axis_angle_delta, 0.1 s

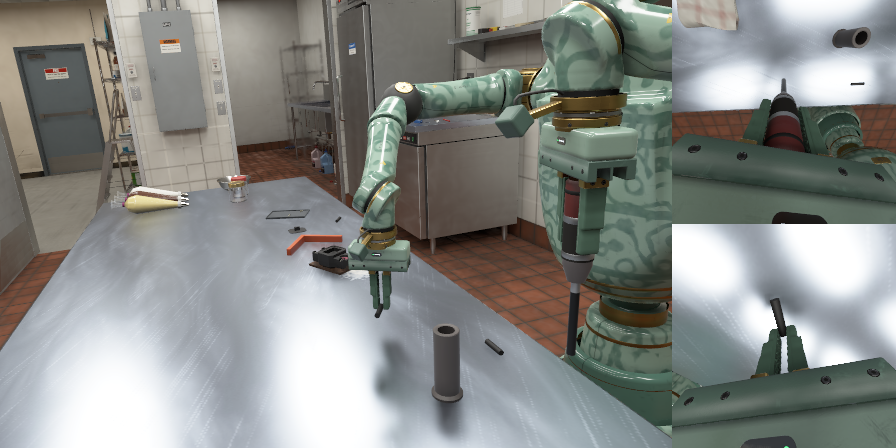R 539 -82 55, 1 1 -100, 83 -55 1, 9. L 459 322 292, 1 0 -100, -28 -96 0, 34. Base. Camera 853 741 480, -26 -92 -28, -95 30 -8

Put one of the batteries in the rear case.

right position: 0.1 -3.4 2.3; rotation: 0.06 -0.04 -1.00 19.4; gripper: 0.1
left position: 0.0 0.0 0.1; gripper: 2.4
